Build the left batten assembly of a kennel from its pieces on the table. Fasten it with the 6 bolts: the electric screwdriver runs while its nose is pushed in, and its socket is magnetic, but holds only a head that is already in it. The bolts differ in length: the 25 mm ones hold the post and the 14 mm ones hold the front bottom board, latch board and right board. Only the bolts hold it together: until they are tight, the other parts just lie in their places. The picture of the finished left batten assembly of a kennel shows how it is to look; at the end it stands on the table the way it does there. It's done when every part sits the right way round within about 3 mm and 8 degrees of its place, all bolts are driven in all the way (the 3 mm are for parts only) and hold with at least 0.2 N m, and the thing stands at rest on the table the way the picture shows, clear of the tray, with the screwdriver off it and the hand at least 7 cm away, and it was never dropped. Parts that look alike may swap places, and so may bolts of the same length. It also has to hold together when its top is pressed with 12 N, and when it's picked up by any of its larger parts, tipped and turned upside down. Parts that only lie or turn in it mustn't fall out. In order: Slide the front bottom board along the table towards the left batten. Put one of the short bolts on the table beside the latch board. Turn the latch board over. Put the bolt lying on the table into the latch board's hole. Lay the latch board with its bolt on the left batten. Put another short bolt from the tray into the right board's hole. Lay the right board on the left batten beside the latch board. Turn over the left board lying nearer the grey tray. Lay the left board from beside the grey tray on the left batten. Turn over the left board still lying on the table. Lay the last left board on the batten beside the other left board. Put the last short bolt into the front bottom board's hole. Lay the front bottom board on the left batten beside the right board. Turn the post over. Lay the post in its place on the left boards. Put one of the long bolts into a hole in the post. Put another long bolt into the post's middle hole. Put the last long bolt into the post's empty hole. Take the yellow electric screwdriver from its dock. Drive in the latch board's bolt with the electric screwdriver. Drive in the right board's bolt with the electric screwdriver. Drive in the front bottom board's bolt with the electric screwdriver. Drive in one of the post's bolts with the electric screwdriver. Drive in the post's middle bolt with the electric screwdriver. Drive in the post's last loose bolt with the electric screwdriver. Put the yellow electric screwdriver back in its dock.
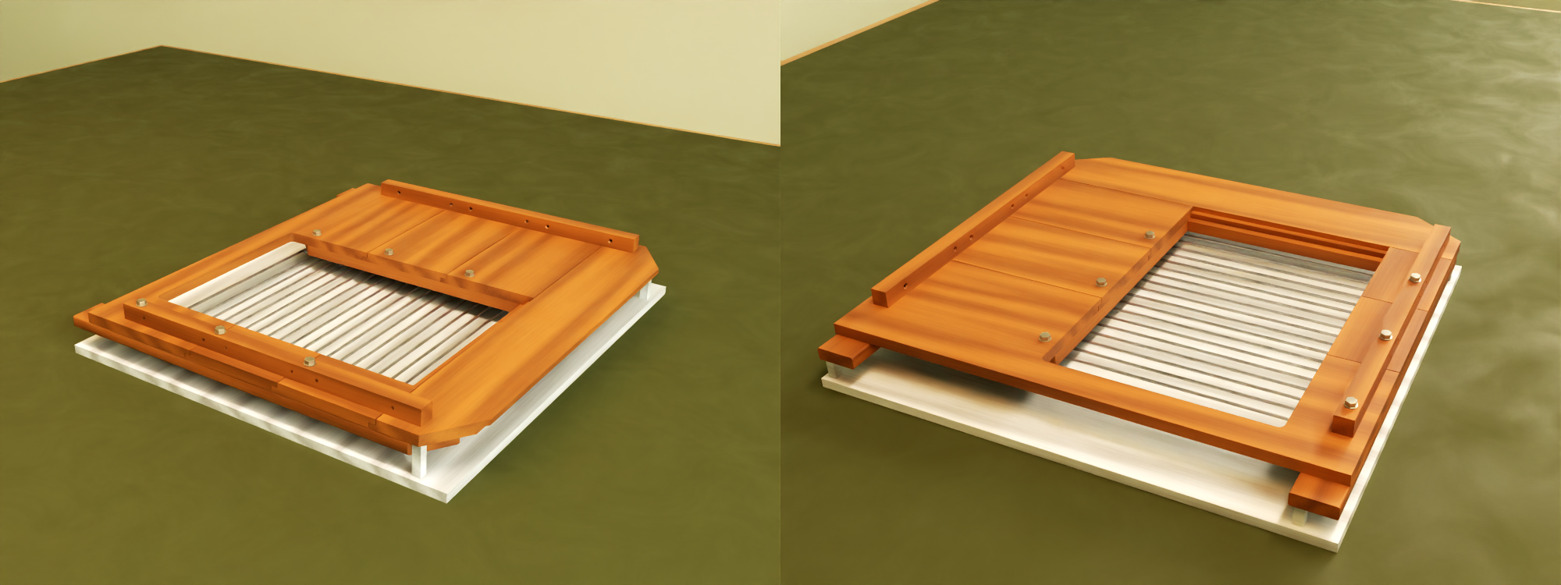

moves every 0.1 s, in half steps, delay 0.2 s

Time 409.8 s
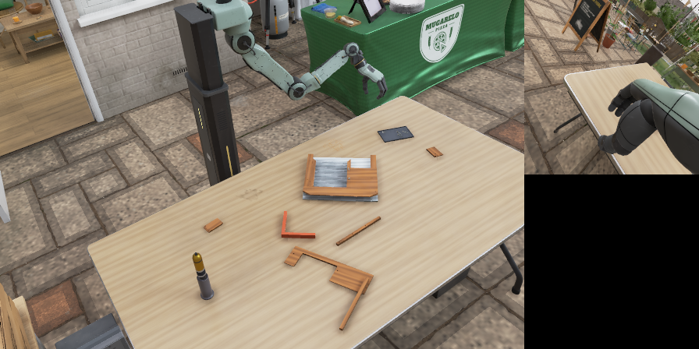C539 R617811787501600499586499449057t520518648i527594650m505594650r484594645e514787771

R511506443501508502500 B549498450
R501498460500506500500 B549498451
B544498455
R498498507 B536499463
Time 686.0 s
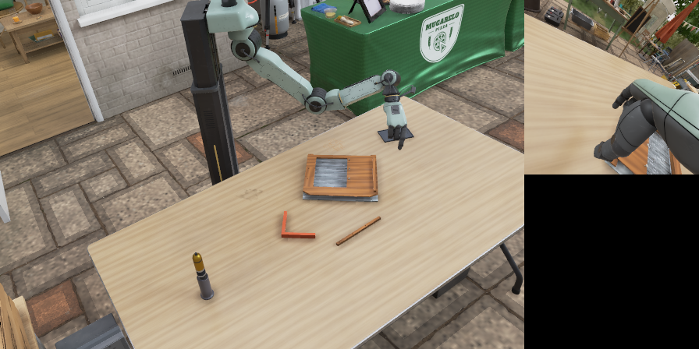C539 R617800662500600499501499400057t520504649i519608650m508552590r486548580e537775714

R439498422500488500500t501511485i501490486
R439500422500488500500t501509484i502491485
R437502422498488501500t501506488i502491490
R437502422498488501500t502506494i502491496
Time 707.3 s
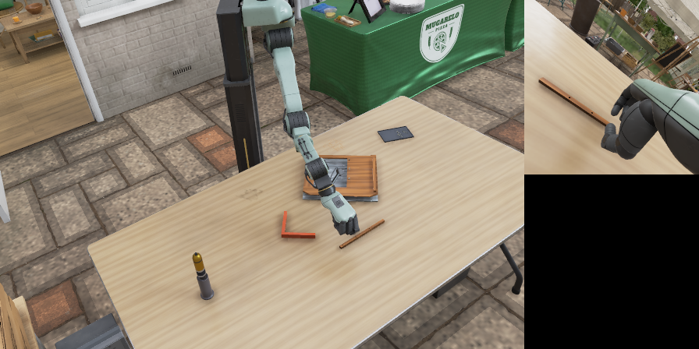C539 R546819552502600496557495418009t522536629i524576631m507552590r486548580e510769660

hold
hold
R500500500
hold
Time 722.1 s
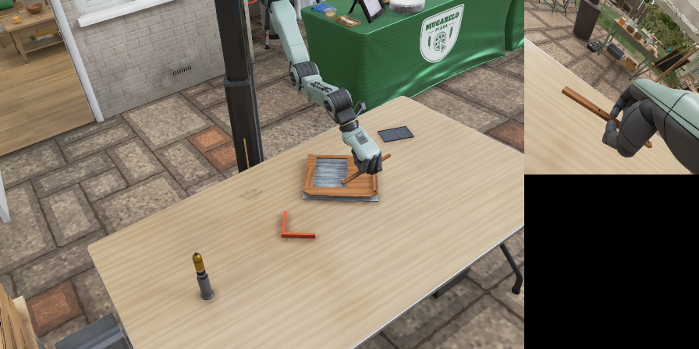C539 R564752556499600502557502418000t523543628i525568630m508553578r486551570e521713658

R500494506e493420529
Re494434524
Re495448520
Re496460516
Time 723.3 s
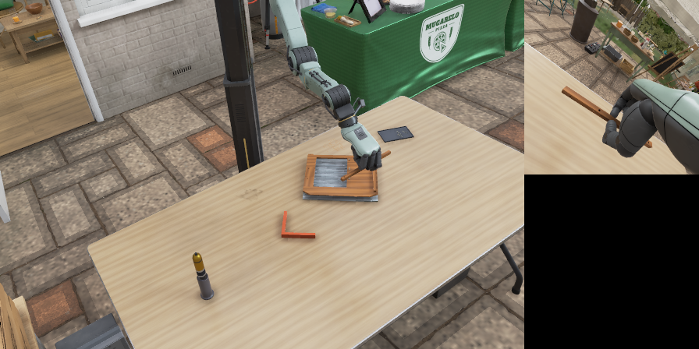C539 R564750557500600499556499417000t523543628i525568630m508553578r486551570e520699662

R479520545500532500500
R473530559500542500500
R469536569500548500500
R467540574500552500500t500503499
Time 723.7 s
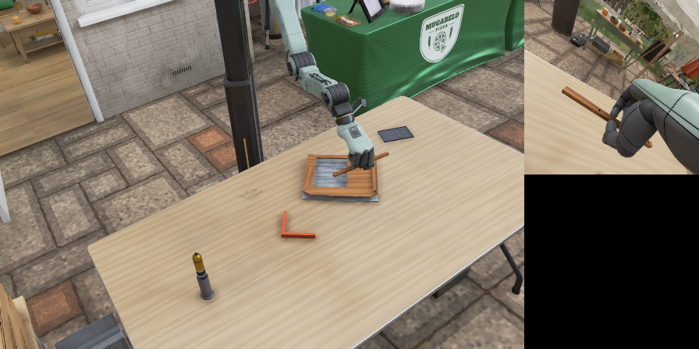C539 R560754565501600499538499408000t523543628i525568630m508553578r486551570e519709671

R468540573501554502500
R468544571502554501500
R468546571502552501500
R467550574501552502500
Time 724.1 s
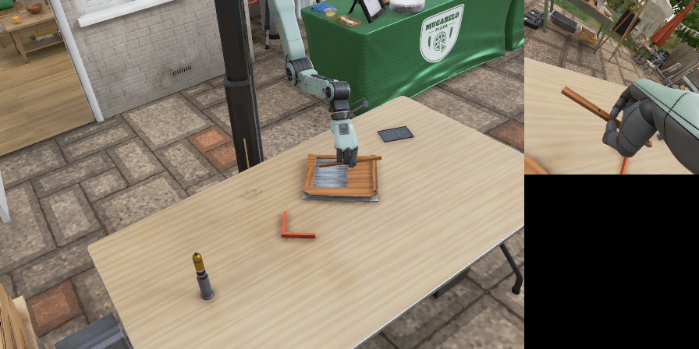C539 R552763581501600498499498400000t523543628i525568630m508553578r486551570e518723689

R467552574501554502500
R466554572502554501500
R464554572502552501500
R464556572501552502500
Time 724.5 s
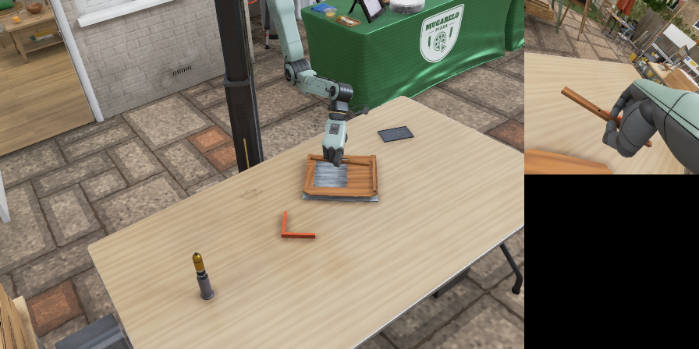C539 R545774597501600498459499409000t522543628i525568630m508553578r486551570e516730703

R466556572501554502500
R466556572502554501500
R465558570502552501500
R467560569502552501500
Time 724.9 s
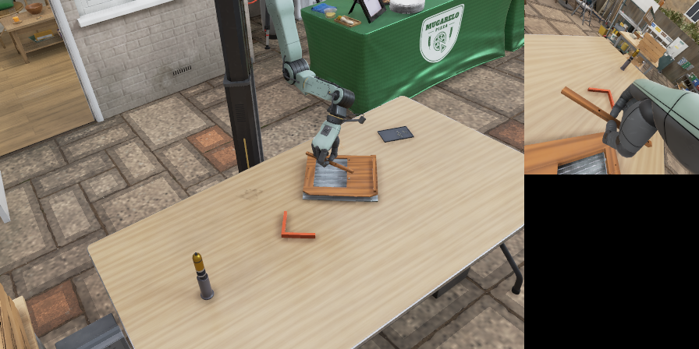C539 R537784610500600498430498428000t522543628i525568630m508553578r486551570e515734712

R469560567502552501500
R469562567502550501500
R469566569502550501500
R471564566502548501500
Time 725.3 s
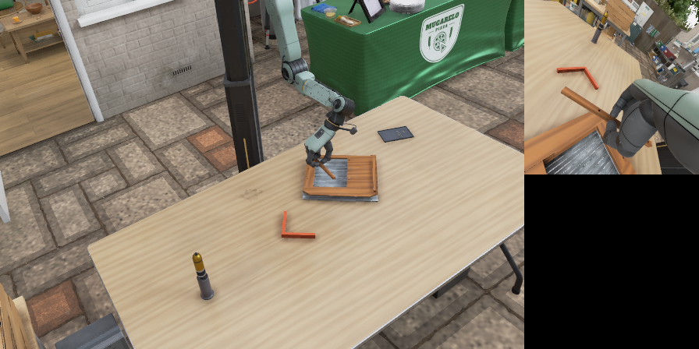C539 R529799627499600498406499466000t522543628i525568630m508553578r486551570e513735716

R470560564502546499500
R472556556502542499500
R477554546501534502500
R484544533501524502500
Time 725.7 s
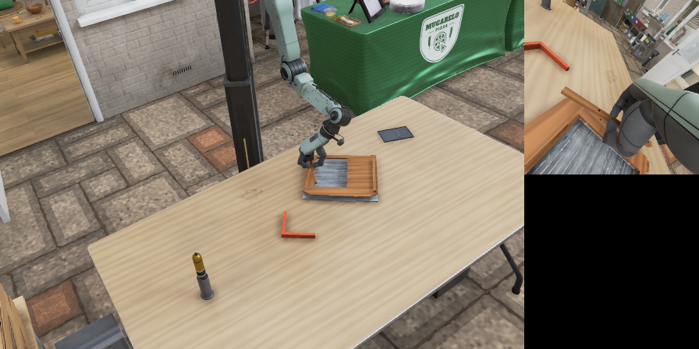C539 R522813642499600499400499502000t522543628i525568630m508553578r486551570e512736718

R491532521502514499500
R496520509502506499500
R499512502
hold
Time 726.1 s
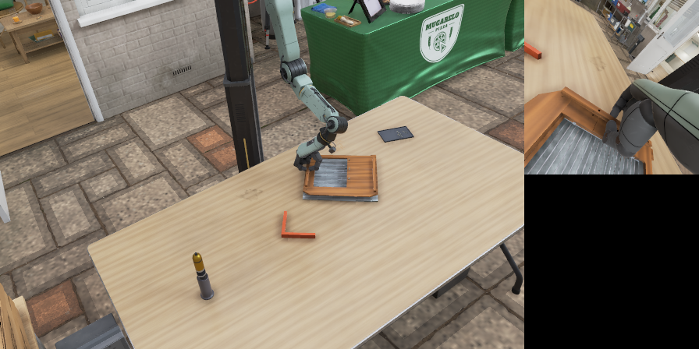C539 R519822648498600500402498518000t522543628i525568630m508553578r486551570e512736718

hold
hold
R500500500
Rt501503499
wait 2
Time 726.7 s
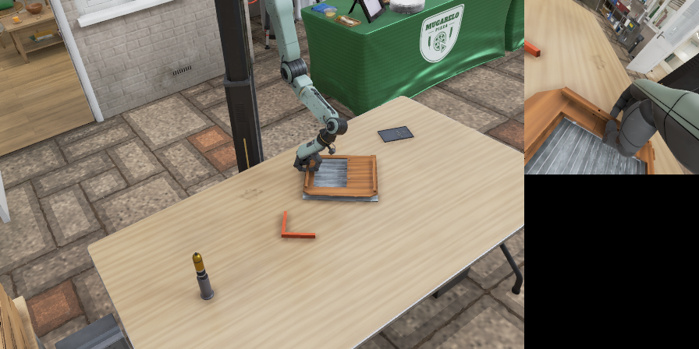C539 R519823648498600500402498518000t522543628i525568630m508553578r486551570e512736717

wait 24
Rt500503499
hold
hold
hold
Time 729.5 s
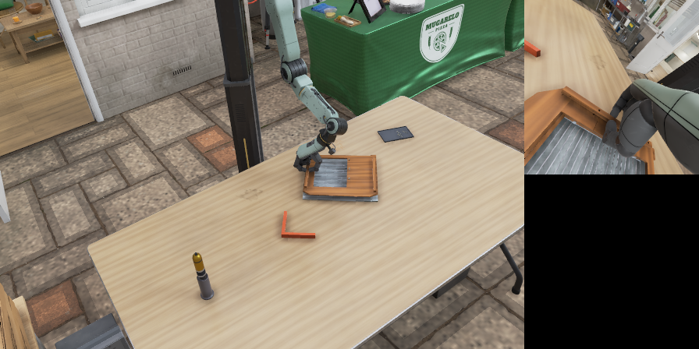C539 R519823648498600500402498518000t523543629i525568630m508553578r486551570e512736717

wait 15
R499502498
R501504498499502498500
R501506498
R501506498
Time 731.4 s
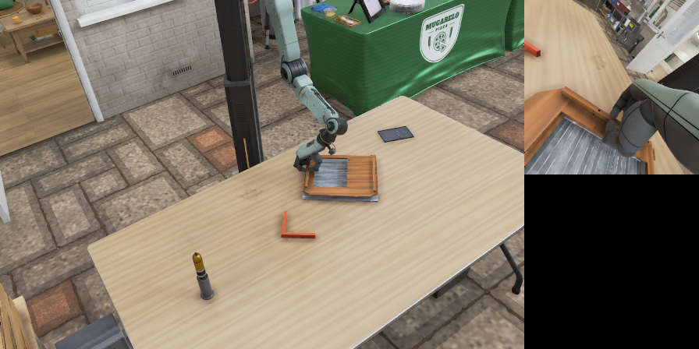C539 R519823648498600500402498518000t522543629i525568630m508553578r486551570e512735717

R501506498502500499500
R499506498
hold
Rt500504498i500498499
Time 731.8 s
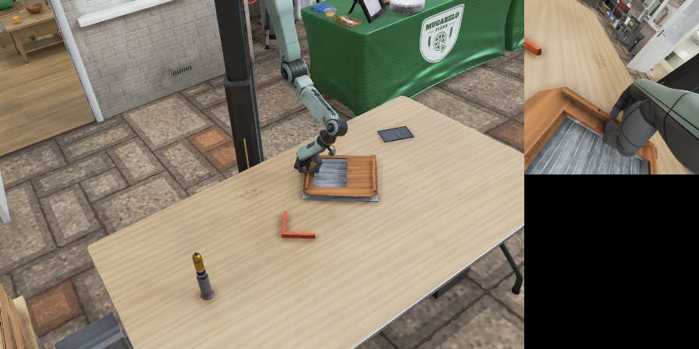C539 R519824648499600500402499519000t522543629i525568630m508553578r486551570e513735715

hold
hold
Rt500503499
R501504502
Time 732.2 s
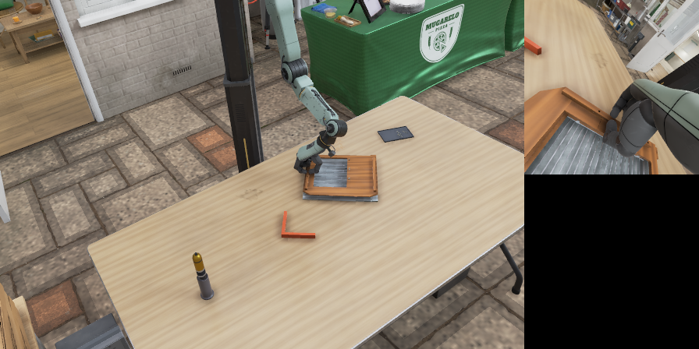C539 R519825647499600501402499519000t522543628i525568630m508554578r486551570e513735715

hold
hold
hold
hold
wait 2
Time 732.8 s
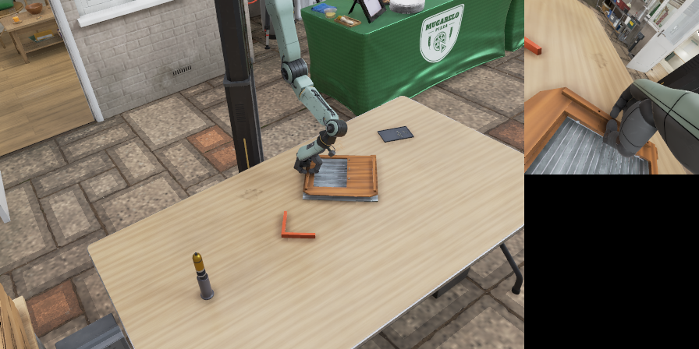C539 R519825647499600501402499519000t522544627i525568630m508554578r486551570e513735715

hold
hold
hold
hold
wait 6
